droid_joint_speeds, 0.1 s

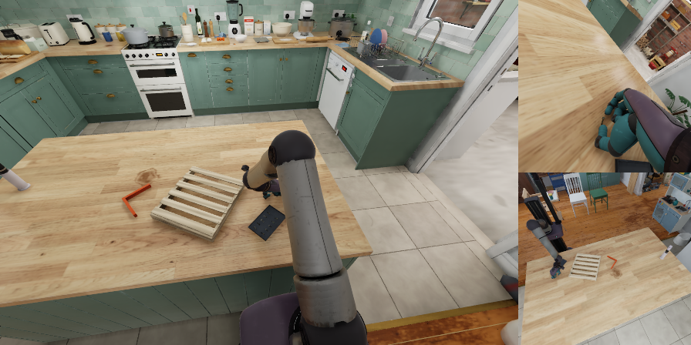R joints -5 57 9 88 109 -47 -52, 620 2 -2, 3 -3 -100, 47 -88 4, 12, tips 17 28 106, 17 66 108, 7 44 73, -9 40 65, -22 39 58. Torso joints 639. Base. Camera 24 144 767, 70 -9 -71, -13 -99 0

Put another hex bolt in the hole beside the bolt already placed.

[-0.06, 0.08, 0.05, -0.26, 0.45, -0.48, 0.47, 0.95, 0.005, 0.027, 0.000, 0.005, -0.025, 0.000, 0.000, 0.000, 0.000, 0.000, 0.000, 0.000, 0.009, 0.000, 0.009, 0.000, 0.000, 0.000, 0.00]
